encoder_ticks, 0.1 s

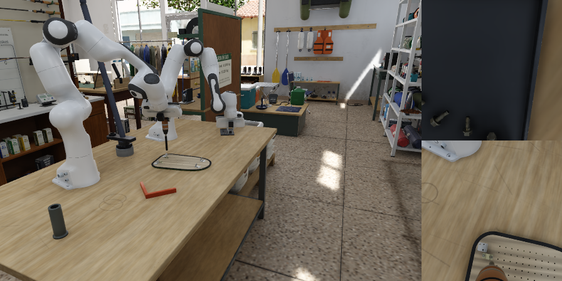R joints 26 -16 28 154 68 38 71, 287 14 235, -18 55 -82, 95 31 0, 33. L joints -40 25 4 145 -11 10 -89, 432 607 15, 0 0 -100, 90 44 0, 2. Camera 1134 -1221 605, -40 86 -32, 91 42 -2
2348,1861,2364,3803,2821,2484,2860,33,1594,2335,2097,3692,1920,2167,1037,2

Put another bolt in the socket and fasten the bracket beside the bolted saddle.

2348,1860,2364,3803,2819,2485,2861,23,1596,2341,2096,3691,1919,2163,1039,5
